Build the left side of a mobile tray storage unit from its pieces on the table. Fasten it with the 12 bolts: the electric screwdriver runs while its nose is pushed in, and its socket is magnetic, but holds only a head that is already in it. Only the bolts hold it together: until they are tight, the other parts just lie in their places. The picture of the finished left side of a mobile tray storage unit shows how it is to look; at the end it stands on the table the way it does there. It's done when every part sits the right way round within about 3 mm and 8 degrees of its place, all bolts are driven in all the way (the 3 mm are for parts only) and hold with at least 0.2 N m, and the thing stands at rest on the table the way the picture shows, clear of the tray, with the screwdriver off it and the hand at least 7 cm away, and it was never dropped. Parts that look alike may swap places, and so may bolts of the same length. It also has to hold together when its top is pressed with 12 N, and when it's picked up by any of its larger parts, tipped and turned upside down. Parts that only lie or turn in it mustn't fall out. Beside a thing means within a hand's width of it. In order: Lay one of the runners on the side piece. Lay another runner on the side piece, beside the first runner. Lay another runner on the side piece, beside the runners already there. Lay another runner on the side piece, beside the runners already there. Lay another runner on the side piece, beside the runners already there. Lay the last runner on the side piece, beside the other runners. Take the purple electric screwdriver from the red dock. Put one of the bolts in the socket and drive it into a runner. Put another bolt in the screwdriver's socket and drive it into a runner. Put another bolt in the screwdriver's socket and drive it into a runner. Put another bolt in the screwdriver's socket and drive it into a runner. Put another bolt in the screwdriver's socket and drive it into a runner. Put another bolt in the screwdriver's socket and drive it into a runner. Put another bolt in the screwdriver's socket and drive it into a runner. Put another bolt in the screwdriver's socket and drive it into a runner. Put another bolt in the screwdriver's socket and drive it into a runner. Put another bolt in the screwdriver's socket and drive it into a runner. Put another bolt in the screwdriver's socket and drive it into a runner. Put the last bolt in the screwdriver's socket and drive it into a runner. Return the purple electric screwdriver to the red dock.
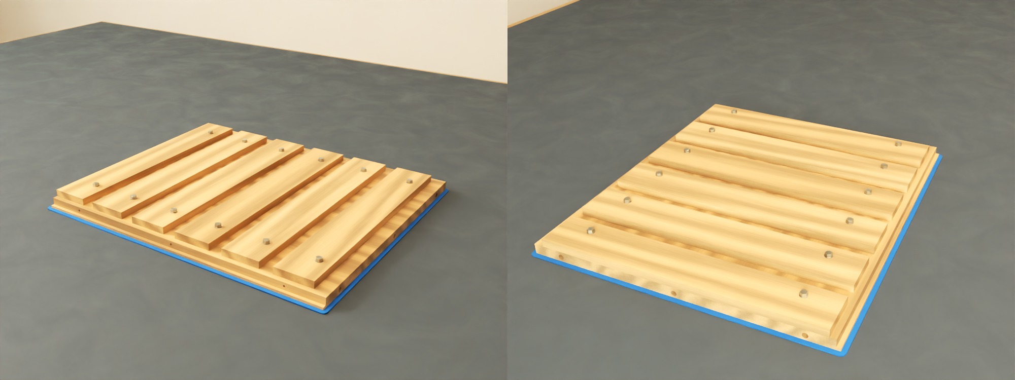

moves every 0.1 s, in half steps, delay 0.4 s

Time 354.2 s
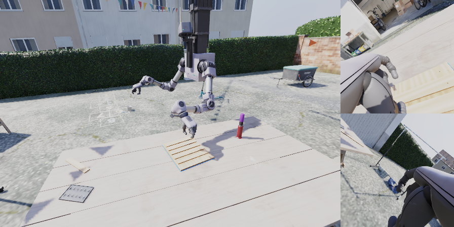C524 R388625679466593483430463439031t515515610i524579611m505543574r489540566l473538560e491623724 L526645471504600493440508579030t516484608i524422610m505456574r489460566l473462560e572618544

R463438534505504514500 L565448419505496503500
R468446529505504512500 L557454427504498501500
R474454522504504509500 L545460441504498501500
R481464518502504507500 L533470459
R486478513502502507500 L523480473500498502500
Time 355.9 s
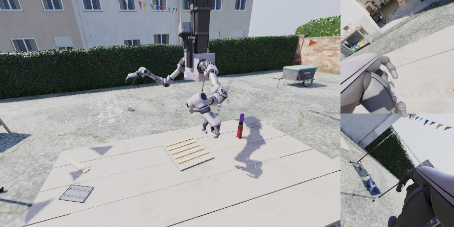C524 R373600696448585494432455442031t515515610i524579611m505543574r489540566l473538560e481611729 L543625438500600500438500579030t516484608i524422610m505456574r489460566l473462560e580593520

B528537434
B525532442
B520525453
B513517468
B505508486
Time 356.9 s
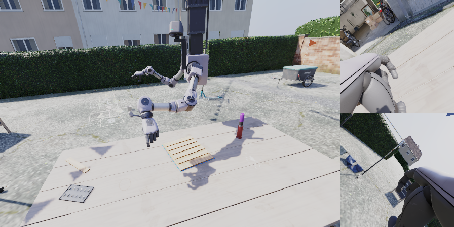C524 R385599725449585511417455467031t515515610i524579611m505543574r489540566l473538560e498611722 L461625426500600499467500594030t516484608i524422610m505456574r489460566l473462560e522593492

B514547431
B513547431
B512542438
B509533451
B506522467
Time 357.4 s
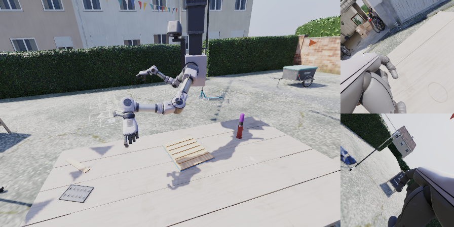C524 R404600738452585521412455485031t515515610i524579611m505543574r489540566l473538560e514611712 L418625429500600500487500599030t516484608i524422610m505456574r489460566l473462560e492593482

B503511482
B500507489
B498513480
B497525463
B497536446
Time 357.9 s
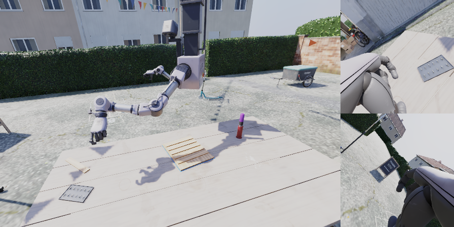C524 R420599744456585528411455499031t515515610i524579611m505543574r489540566l473538560e524611701 L385625437500600500503500600030t516484608i524422610m505456574r489460566l473462560e466594478

B496544435
B496548430
B496547432
B497544437
B497536446
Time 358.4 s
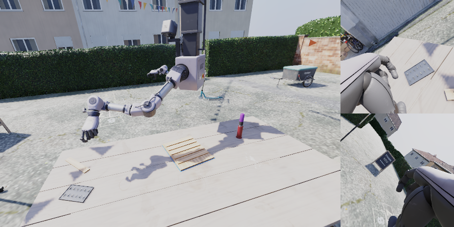C524 R437599747460585533411455509031t515515610i524579611m505543574r489540566l473538560e537611689 L366625446500600500515500599030t516484608i524422610m505456574r489460566l473462560e447593476

B498526461
B499514479
hold
hold
hold
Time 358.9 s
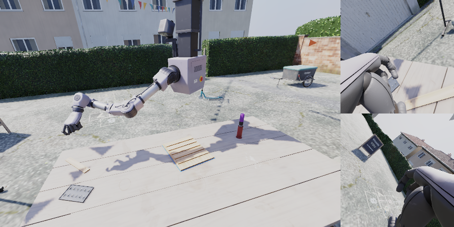C524 R469600744468585541416455530031t515515610i524579611m505543574r489540566l473538560e552611668 L330625468500600500537501593030t516484608i524422610m505456574r489460566l473462560e420594478

hold
hold
hold
hold
hold
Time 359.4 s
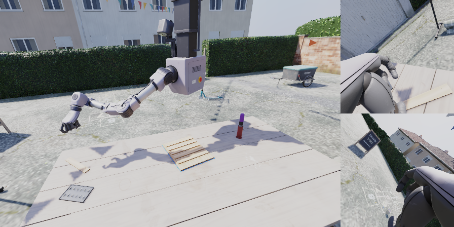C524 R471599744469585542416455530031t515515610i524579611m505543574r489540566l473538560e552611667 L329625469500600500538500592030t516484608i524422610m505456574r489460566l473462560e419593478

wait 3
R500504500 L500504500
R500514500e500514500 L500514500e500514500
R500528500e500528500 L500528500e500528500
R500540500e500542502 L500540500e500542500
R500546500e500548502 L500546500e500548500
R500556500e500558502 L500554500e500556500
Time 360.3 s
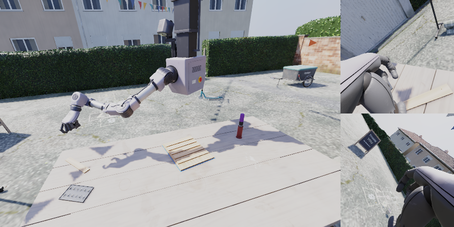C524 R471600744469585542416455530031t515515610i524579611m505543574r489540566l473538560e553612667 L329626469500600500538500592030t516484608i524422610m505456574r489460566l473462560e419594478

R500564500e500566502 L500564500e500566498
R500568500e499574504 L500570500e499574498
R500574500e499584506 L500576500e499584498
R500572500e498590510 L500572500e495588495
R500574500e495598513 L500574500e494594492
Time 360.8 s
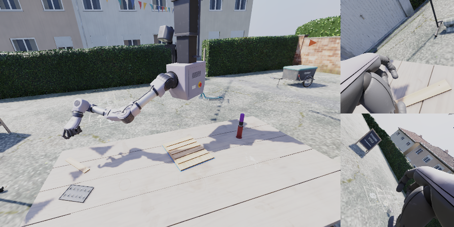C524 R471616744469585542416455531031t515515610i524579611m505543574r489540566l473538560e553624666 L329641469500600500538501592030t516484608i524422610m505456574r489460566l473462560e419607479

R502570500e494600517 L500568500e493596488
R502566500e493602521 L500564500e491598485
R502556500e492600525 L500556500e489596485
R502548500e491596527 L500550500e489592485
R502538500e489588528 L498538500e488582483
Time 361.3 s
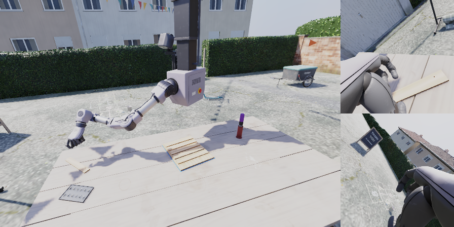C524 R471635744470585542416455531031t515515610i524579611m505543574r489540566l473538560e553639664 L329660469499600499538501592030t516484608i524422610m505456574r489460566l473462560e420622480

R502524500e489574528 L499524498e488568483
R500514500e489558526 L498512500e489554485
Re490542522 L500502500e491538487
Re494528517 Le492524490
hold
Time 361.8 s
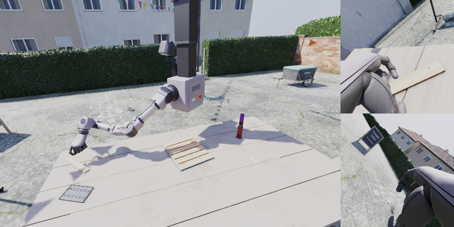C524 R471645744470585542416455531031t515515610i524579611m505543574r489540566l473538560e554652664 L329671469499600499538501592030t516484608i524422610m505456574r489460566l473462560e420634480

hold
hold
hold
hold
hold
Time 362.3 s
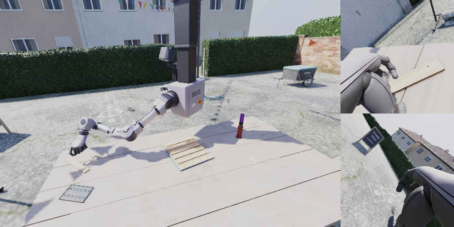C524 R471645744469585542416455530031t515515610i524579611m505543574r489540566l473538560e552657667 L329670469499600500538500592030t516484608i524422610m505456574r489460566l473462560e419639478

R500500500
hold
L499506494
L497510487
L494520474
L493528463
L492536457
L490538456
